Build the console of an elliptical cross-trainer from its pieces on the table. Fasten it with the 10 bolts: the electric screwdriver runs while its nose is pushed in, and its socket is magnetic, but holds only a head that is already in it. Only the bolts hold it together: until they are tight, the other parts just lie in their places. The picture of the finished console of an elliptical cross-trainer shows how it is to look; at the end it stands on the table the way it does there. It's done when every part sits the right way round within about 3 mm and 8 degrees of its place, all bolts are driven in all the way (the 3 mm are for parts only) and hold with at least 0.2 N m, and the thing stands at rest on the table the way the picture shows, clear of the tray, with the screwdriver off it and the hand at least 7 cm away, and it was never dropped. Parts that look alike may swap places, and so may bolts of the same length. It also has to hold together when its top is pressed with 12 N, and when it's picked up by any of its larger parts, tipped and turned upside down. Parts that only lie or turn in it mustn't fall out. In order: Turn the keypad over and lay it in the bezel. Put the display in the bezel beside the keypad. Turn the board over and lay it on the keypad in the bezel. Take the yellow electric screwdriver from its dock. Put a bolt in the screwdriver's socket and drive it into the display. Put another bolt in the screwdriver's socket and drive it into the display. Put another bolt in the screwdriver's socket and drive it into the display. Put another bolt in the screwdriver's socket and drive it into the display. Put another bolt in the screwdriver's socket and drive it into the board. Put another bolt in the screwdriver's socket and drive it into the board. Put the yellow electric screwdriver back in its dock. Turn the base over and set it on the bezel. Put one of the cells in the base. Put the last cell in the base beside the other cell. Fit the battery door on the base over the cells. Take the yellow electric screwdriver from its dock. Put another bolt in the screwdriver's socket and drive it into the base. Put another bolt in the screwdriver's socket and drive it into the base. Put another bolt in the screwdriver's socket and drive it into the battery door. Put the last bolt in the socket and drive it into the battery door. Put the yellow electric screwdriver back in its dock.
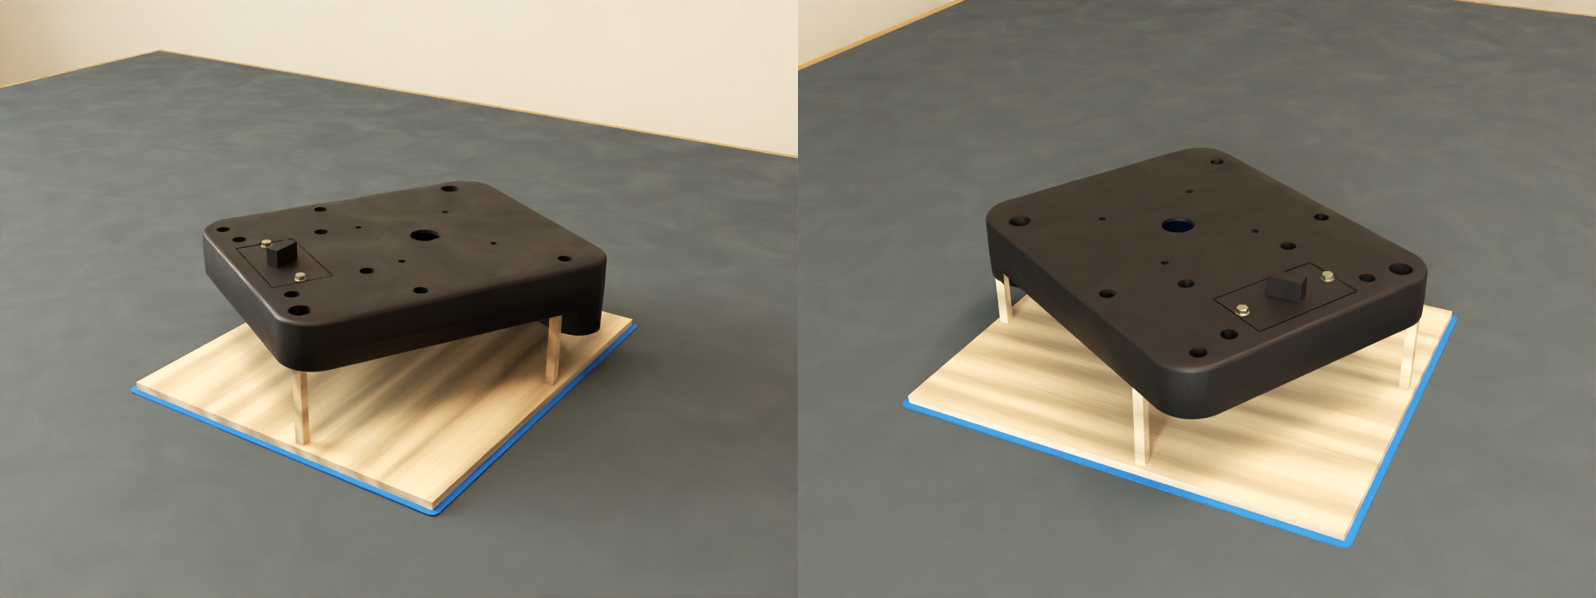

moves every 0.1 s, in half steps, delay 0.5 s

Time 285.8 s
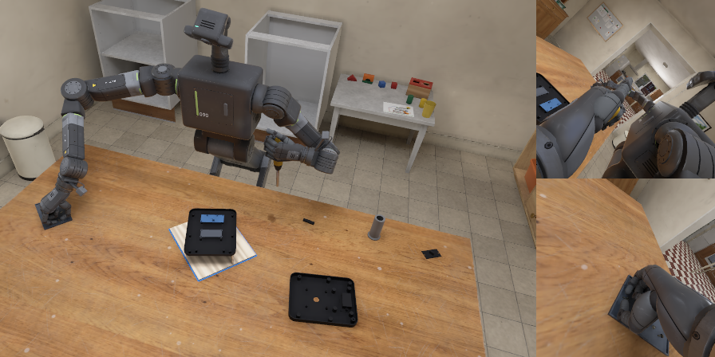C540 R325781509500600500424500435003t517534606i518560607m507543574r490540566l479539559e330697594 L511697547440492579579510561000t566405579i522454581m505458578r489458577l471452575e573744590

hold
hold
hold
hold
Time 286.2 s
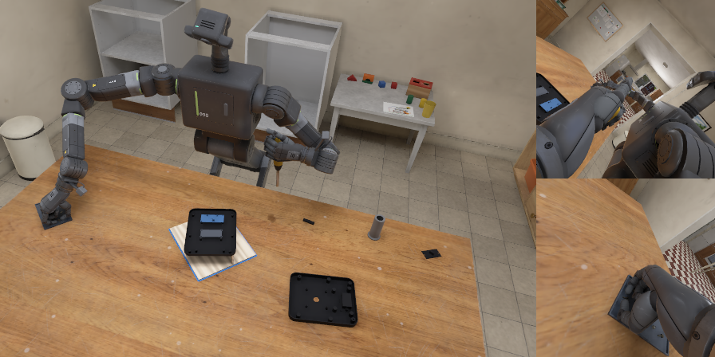C540 R325780509500600500424500435003t517533606i518560608m507543574r490540566l479539559e330697594 L511697547440492579579510561000t566405579i522454581m505458578r489458577l471452575e573744590

hold
Ri499500501
hold
Rt500502500i500499500
Rt500505500i501495500
hold
R500498500i500495500
Ri500495500
Rt500501500
Rt500503500
Rt500504500
Rt500500499i500499499
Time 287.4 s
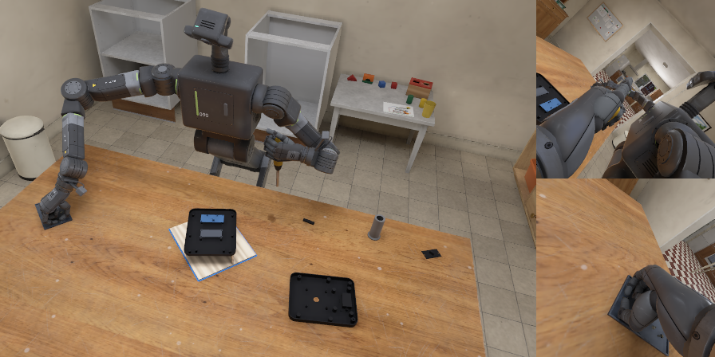C540 R325780509500600500424500435000t517538606i519556608m507543574r490540566l479539559e330697594 L511697547440492579579510561000t566405579i522454581m505458578r489458577l471452575e573744590

Rt501502498i501496498m500500499r500500499l500500499
R499496498t500503497i501494496m500500497r500500497l501500497
R499494498t500505497
R499490498i501494497m500500497r500500497l501501497
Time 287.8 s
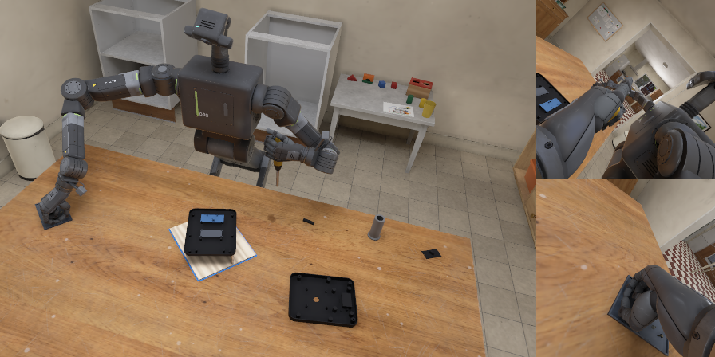C540 R325780509500600500424500435000t517539607i519552608m507543574r490540566l479539559e330697595 L511697547440492579579510561000t566405579i522454581m505458578r489458577l471452575e573744590

Rm500500497r500500497
Rm500500497l500500498
Rt501506497m500500497r500500497l500500498
Rm500500497l500500498
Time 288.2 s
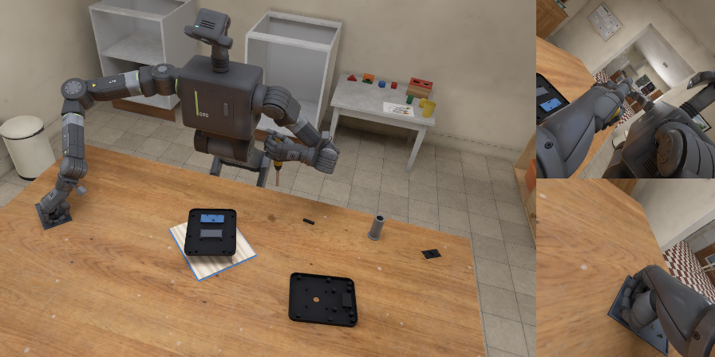C540 R325780509500600500424500435000t518539606i519552608m507543572r490540564l479539558e330697595 L511697547440492579579510561000t566405579i522454581m505458578r489458577l471452575e573744590

Rm500500497r500501497l500501498
Rm500500497l500501498
hold
Rm500501498r500501499l500501499
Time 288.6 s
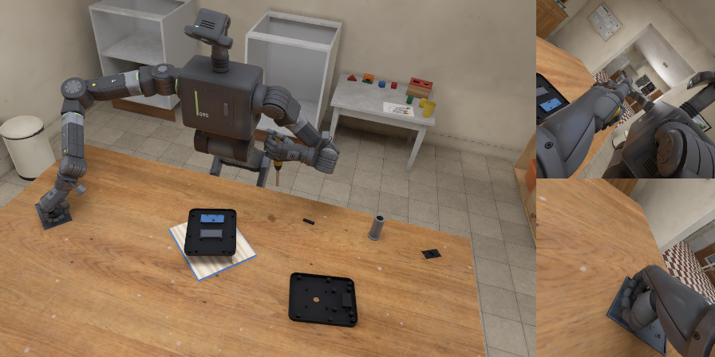C540 R325779509500600500424500435000t517539606i519551608m507543569r490540561l479540555e330697595 L511697547440492579579510561000t566405579i522454581m505458578r489458577l471452575e573744590

Rl500501499
Rt501507496i501494496m500501499r499501499
Rt502513492i503489492m500500501r499501500l500500501
R502498499t502514491i503488491r500501501
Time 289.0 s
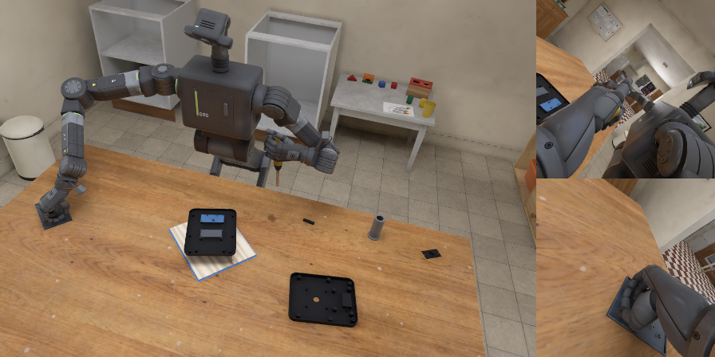C540 R325779509500600500424500435000t518539607i519551608m507544564r490541557l479541552e330697595 L511697547440492579579510561000t566405579i522454581m505458578r489458577l471452575e573744590

R502490499t502515491i503487491 L495498498
R502478499i503486490m500500501r500500501 L485496497
R504464500503506496500t502516490 L471494493499498498500
R512456498507514492500i503485489 L460490490500496500500
R524458498515524485500t502517489 L447490486498494501500
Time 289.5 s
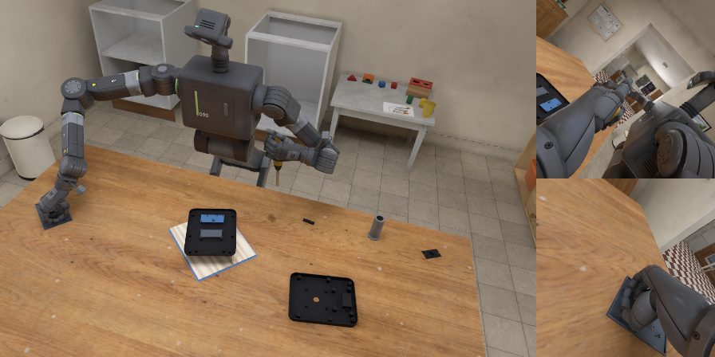C540 R325779509500600500424500435000t518539606i519551608m507544564r490542557l478542552e330697595 L511697547440492579579510561000t566405579i522454581m505458578r489458577l471452575e573744590

R536468499521532480500i504484488 L436490482498494501500
R543478500526540477500t503518488r500500499 L422490478499494498500
R551482498527544474500i504483487m500500499 L412488477499492498500i500501496
R554482498529548473500t503519487e521492438 L405484476498492501500r500500496
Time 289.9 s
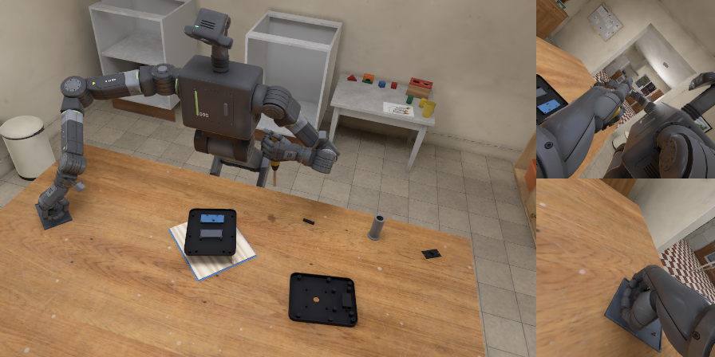C540 R326773509502600502421503438000t518539607i519551608m507544565r490542558l478542552e330695595 L507696546439492579578510562000t566405579i522454581m505458578r489458577l471452575e573744588

R553482501529548473500i504482486r500501499l501500499 L403482473498490501500
R550482505530548472500t503520486 L403482473500490500500
R550482505530548472500i504481485m500501499l500500499 L403484473499490498500
R549482503530548472500t504521485 L406484473499490498500
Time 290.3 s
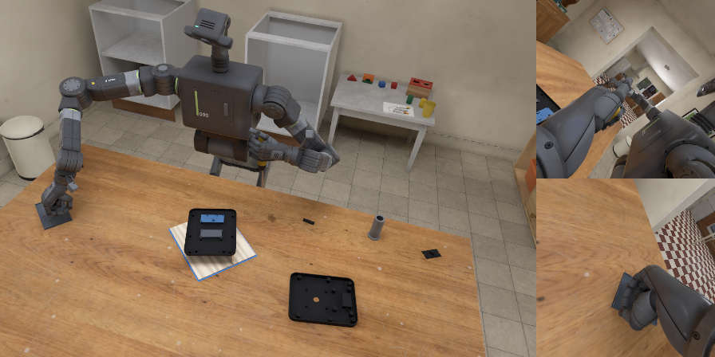C540 R334768509519597514411523461000t517539607i519551608m507544565r490542557l478542552e332694587 L492694542436492577576511564000t566405579i522454581m505458578r489458577l471452575e572745579

R549484503529546473500i505481484 L406484473497490499500
R549484503528546471500r500500499 L405484472498488501500
R550482505528548471500i504482485 L401484472498488501500m500500495
R550482505529548473500t502514492i502489492 L402484473500490500500
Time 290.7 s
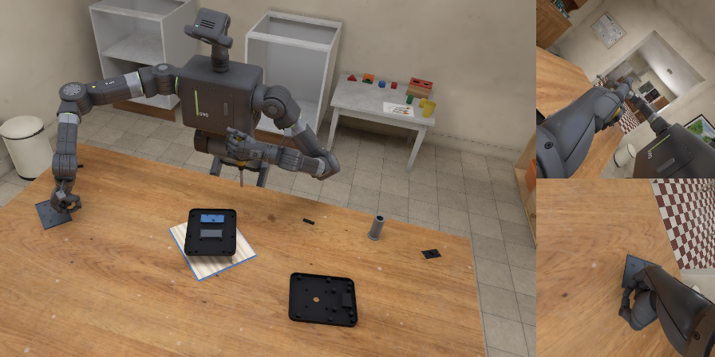C540 R345765510542588522410544497000t517540607i519551608m507544564r490543557l478542551e336693577 L474691537433491574573512567000t566405579i522454581m505458578r489458577l471452575e569745563

R552482508529548473500m500500501r500500501l501500501e514510479 L402482473500490500500
R550484509529546473500t502512492i502490492 L406482473499490498500r500500496
R550482509528546471500t502510494i502492494m499499502r500499502l501499502 L406482473497490499500
R552482508528546471500m499499502r500499502 L407482475497490499500e405502451
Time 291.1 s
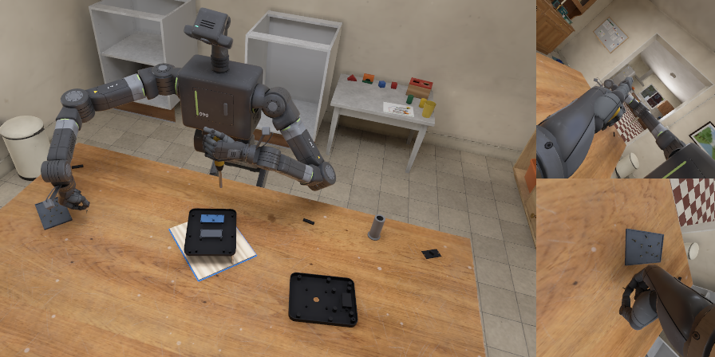C540 R355761510564574520424556533000t517542606i520549607m507545563r490543556l478541551e340695570 L455689532429491570569513571000t566405579i522454581m505459578r489458577l471452575e561744546

R553482510528548471500t502511493i502490493m500499502 L405484476498490501500
R553482510529548473500 L404484474500490500500
R553482510528548471500 L403482473500490500500
R555482509528548471500i502491493 L402482471500490500500
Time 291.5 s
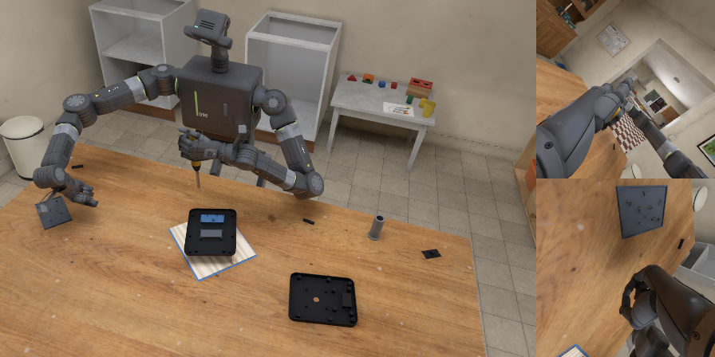C540 R366758510581558510450558564000t517542606i519550608m507545564r490542557l479541552e343698567 L436686526426491567566513574000t566405579i522454581m505459578r489458577l471452575e546743532

R557482508528548471500l500500501 L403482473498492501500e405484476
R558482510528548471500i502490493 L403484475497492499500i500501496e425466466
R558482510528546471500 L404482477499490498500e432456462
R559482512529546473500i502491493 L405482476500490500500r500500496
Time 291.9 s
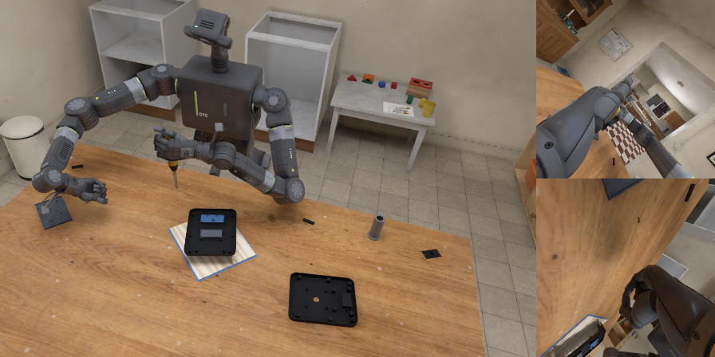C540 R376754511590542491485550585000t517542606i520550608m507544566r490542559l479540553e342702570 L417684521423491563562514578000t566405579i522454581m505459578r489458577l471452575e527744525

R559480512527548474500 L407480475500490500500
R560480511525546475500e479508559 L412482475498492501500
R561480508524544473500i502490493 L418484478497492499500
R562480496520536478500 L431490482500492500500m500500495e442470497
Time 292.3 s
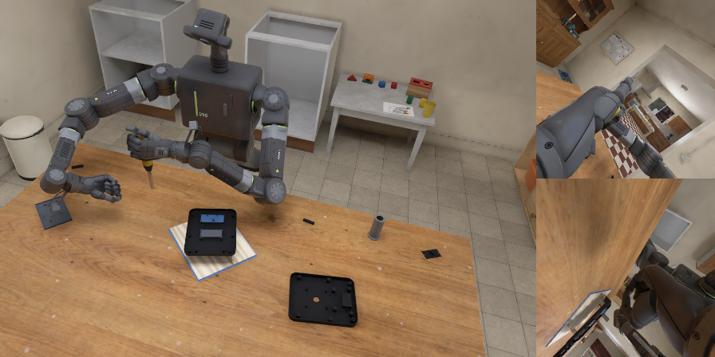C540 R386751511591528469522532592000t517542606i519550608m507544566r490542559l479540554e338707578 L398681516420491559558515580000t566405579i522454580m505459578r489458577l471452575e511738519

R560482486513526486500e497496506 L449496485500494500500e461470491
R552484479505514493500 L469508489e483480493
R540490478e504490478 L487518493
R523494488i502491493 L499514498
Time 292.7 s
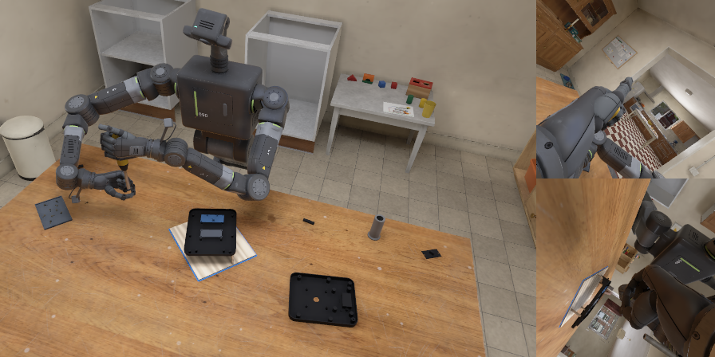C540 R397747512582521447552510585000t517542606i520550608m507544566r490542559l479540554e335709588 L380679511417490556554515583000t566405579i522454580m505459578r489458577l471452575e496733518

R512496496500500500500 L503506501499498498500
Ri502490493
hold
hold
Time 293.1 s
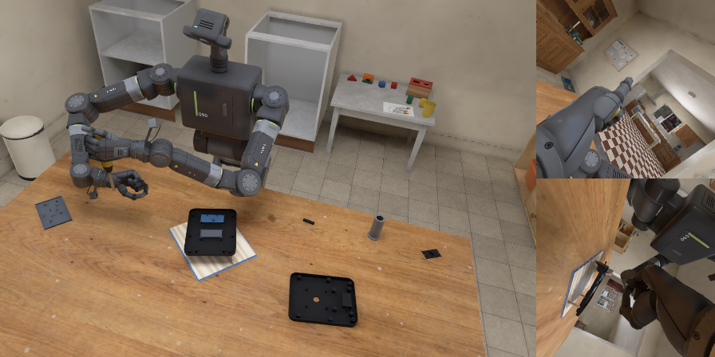C540 R406745508576519438563500578000t517542606i520550608m507544566r490542559l479540554e335708588 L372680509416490554552515584000t566405579i522454580m505459578r489458576l471452575e492729517

hold
hold
hold
hold
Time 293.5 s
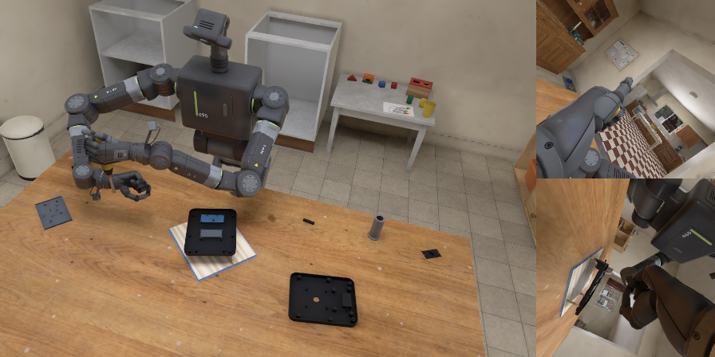C540 R407744507576519438563500578000t517542606i520550608m507544566r490542559l479540554e335708587 L372681509416490553551515584000t566405579i522454580m505459578r489458576l471452575e492731518

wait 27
R498500501495500503500t502509494i502492494m500500501r500500501
R490502503484498504500t501503497i500498497m500500502r500500502l500500502
R478506505472496506500t500495500i499507500m500500505r500499505l500500503
R468508508459494508500t501492501i499510501r500500504l500500503
R462512509449494511500t500492502
R456514510443492512500t500495501m499500502r500500502l500500502
R453514510440492514500m499500502
R453512510441490516500m500500502r500499502l501499502
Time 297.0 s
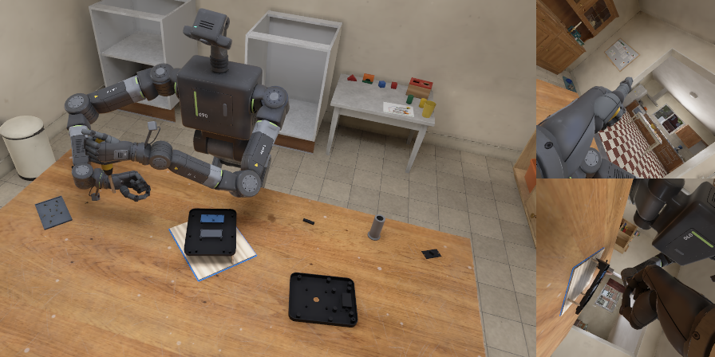C540 R406745508577517438562506578000t517542605i519551607m507544568r490542561l478540555e335708588 L372681509416490553551515584000t566405579i522454580m505459578r489458576l471452575e492731518

R455510509441492516500m500500502
R455510509441490518500
R453510509440490519500
R452510508440490519500
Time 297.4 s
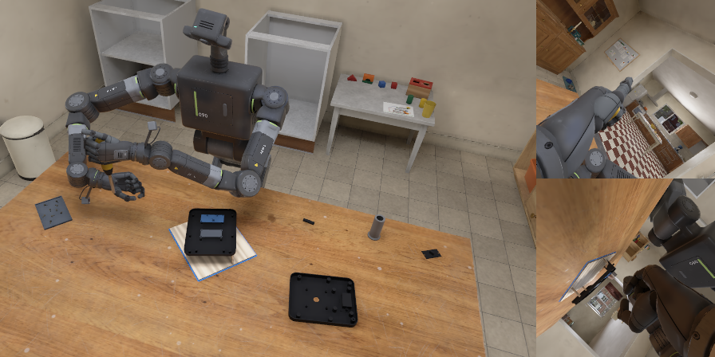C540 R398747509579501438557536574003t517534607i518560608m506544572r490541565l478540558e334709593 L372681509416490553551515584000t566405579i522454580m505459578r489458576l471452575e492731518

R452512508442490520500
R449510507443490521500
R449508507444488523500
R450510509443488524500
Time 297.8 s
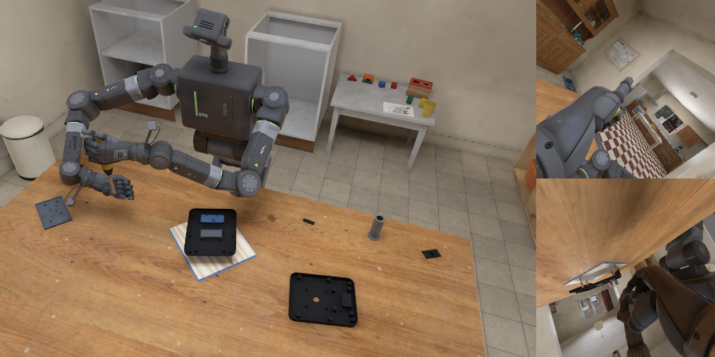C540 R389749511583487446547568556004t517533607i518560608m506543574r490540566l479539560e333710598 L372681509416490553551515584000t566405579i522454580m505459578r489458576l471452575e492731518

R454508507445488525500
R452508508444488528500
R449504507447486528500
R447506508447486528500
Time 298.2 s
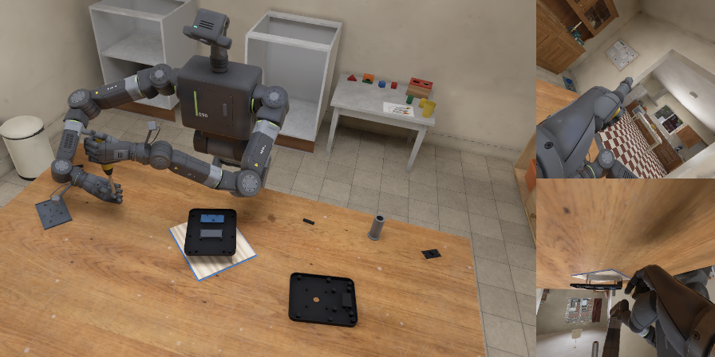C540 R379751513589480459533590527004t517533607i518560608m506543574r490540566l479539560e332711601 L372681509416490553551515584000t566405579i522454580m505459578r489458576l471452575e492731518

R446506506448486530500
R447506508447486533500
R447504508449486536500
R448502510452484537500
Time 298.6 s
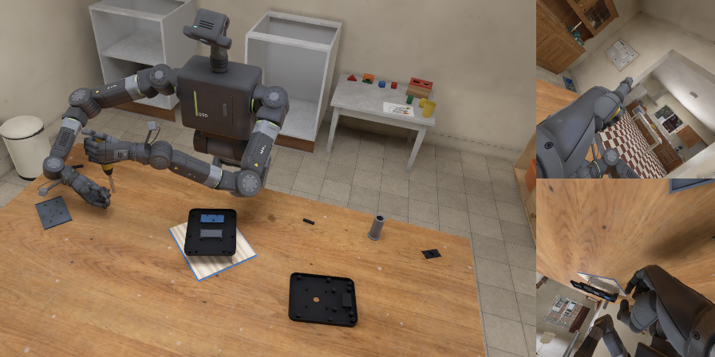C540 R369753515595483474515599494004t517533607i518560608m506543574r490540566l479539560e332711604 L372681509416490553551515584000t566405579i522454580m505459578r489458576l471452575e492731517

R447504511455484538500
R449504511456484540500
R449504511457482542500
R447502511458482545500e496484514
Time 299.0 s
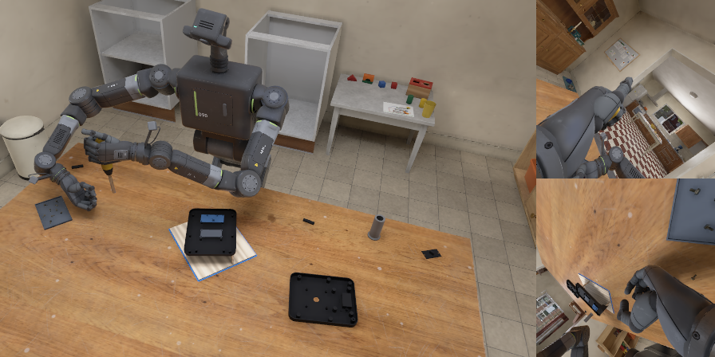C540 R359755517599497487498592461004t517533607i518560608m506543574r490540566l479539560e332711606 L372681509416490553551515584000t566405579i522454580m505459578r489458576l471452575e492731517

R448502510461482546500
R449502511464482547500
R450504513467480548500
R448502512468480551500
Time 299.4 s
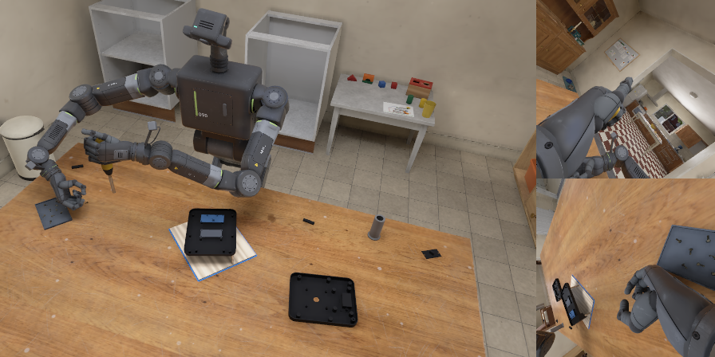C540 R348757519598520495482573434004t517533607i518560608m506543574r490540566l479539560e331709610 L372681509416490553551515584000t566405579i522454580m505459578r489458576l471452575e492731517

R448502512471480552500
R448504512477478554500
R449504514479478554500
R450504513482478555500
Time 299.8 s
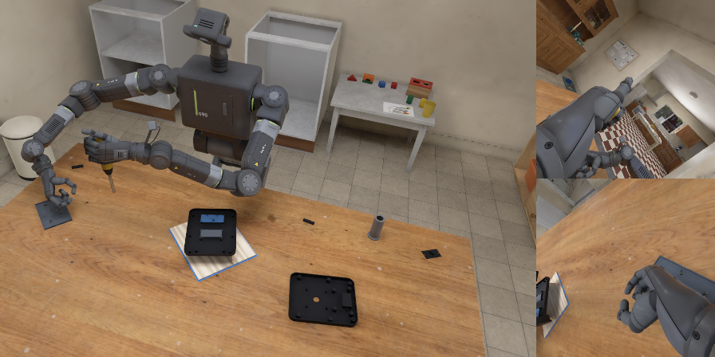C540 R337760521588548499473546416004t517533607i518560608m506543574r490540566l479539560e330706613 L372681509416490553551515584000t566405579i522454580m505459578r489458576l471452575e492730518

R450506513485478556500
R449506514489476556500
R450504513494476556500
R450504513495478555500
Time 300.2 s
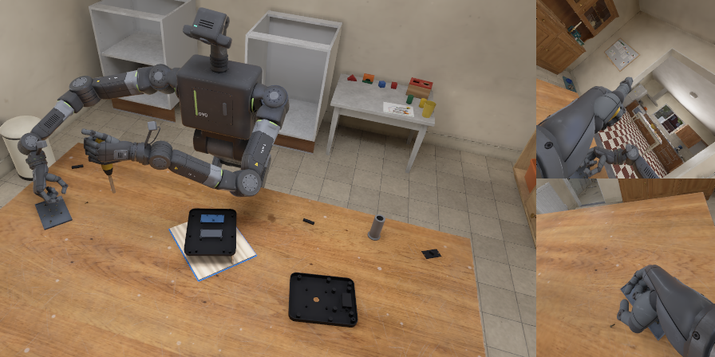C540 R326762523566575499475521406004t517533607i518560608m506543574r490540566l479539560e330703616 L372681509416490553551515584000t566405579i522454580m505459578r489458576l471452575e492730518

R456510510497480549500
R464522508499484541500
R476530506500488530500
R488532504
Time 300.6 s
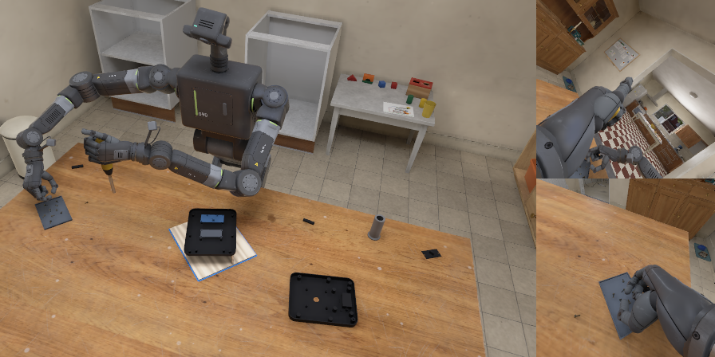C540 R314765526535594499485504401004t517533607i518560608m506543574r490540566l479539560e329700619 L372681509416490553551515584000t566405579i522454580m505459578r489458576l471452575e492730518

R499526503
R503514501
hold
hold
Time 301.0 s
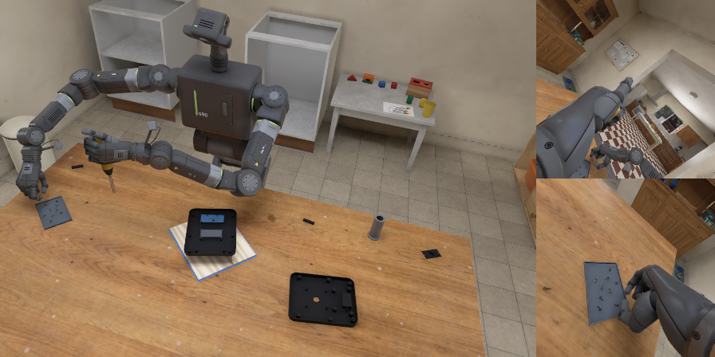C540 R304768528504600500497500400004t517533607i518560608m506543574r490540566l479539560e329700620 L372681509416490553551515584000t566405579i522454580m505459578r489458576l471452575e492730518

hold
hold
hold
hold
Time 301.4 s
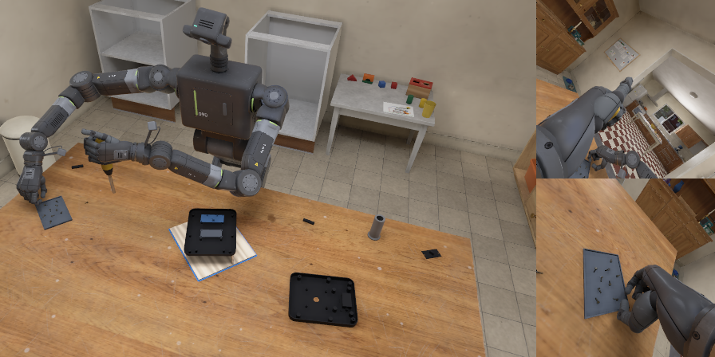C540 R303773528501600500499500400004t517533607i518560608m506543574r490540566l479539560e330702619 L372681509416490553551515585000t566405579i522454580m505459578r489458576l471452575e492730518

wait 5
R504498503
R505502502501500502500
R508506502
R508508502
R508508502498500501500
R507508501
R509510500
R510510501e498500496
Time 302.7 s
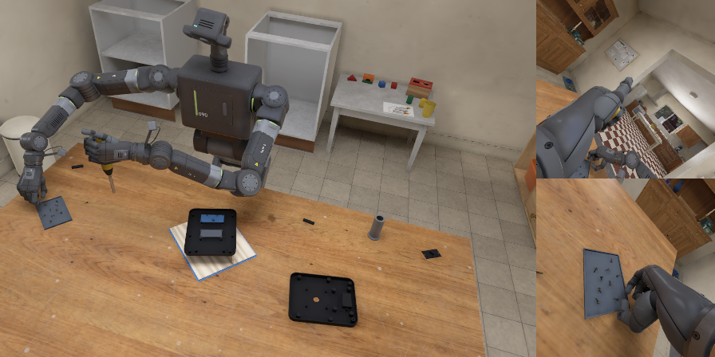C540 R303774528500600500499500400004t517533607i518560608m506543574r490540566l479539560e330702619 L372681509416490553551515584000t566405579i522454580m505459578r489458576l471452575e492730518

R508510502 Le498498496
R504508503
R503508501
R504510503
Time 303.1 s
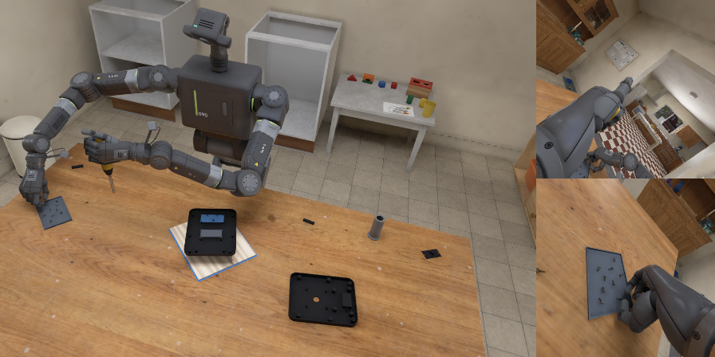C540 R305776528500600500499500400004t517533607i518560608m506543574r490540566l479539560e330702620 L372681509416490553551515584000t566405579i522454580m505459578r489458576l471452575e492730518

R501510502
R501510502
R501508502
R503496501
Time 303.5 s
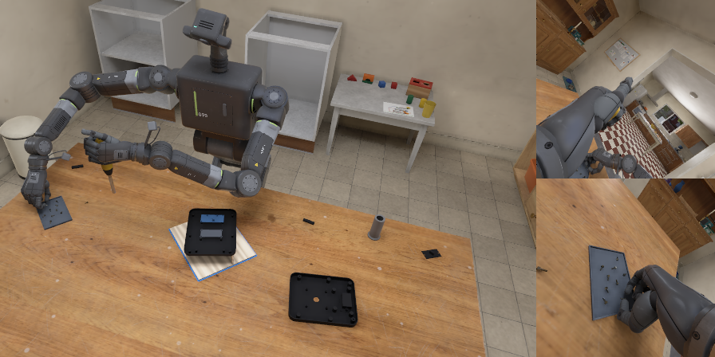C540 R305778528500600500499500400004t517533607i518560608m506543574r490540566l479539560e330702619 L372681509416490553551515584000t566405579i522454580m505459578r489458576l471452575e492730517

hold
R503496501
hold
hold
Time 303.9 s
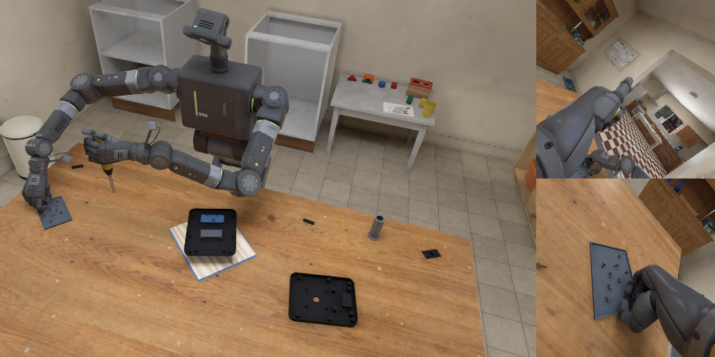C540 R305780528500600500499500400003t518534606i518560608m506543574r490540566l479539560e330703619 L372681509416490553551515584000t566405579i522454580m505459578r489458576l471452575e492730517

hold
hold
hold
hold
